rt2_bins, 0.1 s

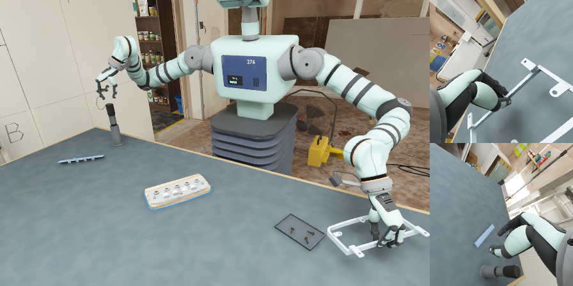R 402 -444 277, 0 0 -100, 76 -65 0, 15, tips 13 20 104, 13 59 105, 5 36 62. L 475 526 68, 1 1 -100, -64 -77 -2, 1, tips 13 -30 104, 18 -43 106, 3 -44 105. Base. Camera 1032 449 549, -75 -49 -44, -52 85 -4

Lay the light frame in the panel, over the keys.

0 128 128 128 128 128 128 209 128 128 128 128 128 128 128 128 128 128 119 130 128 128 116 255 128 128 128 128 128 128 128 128 128 128 128 128
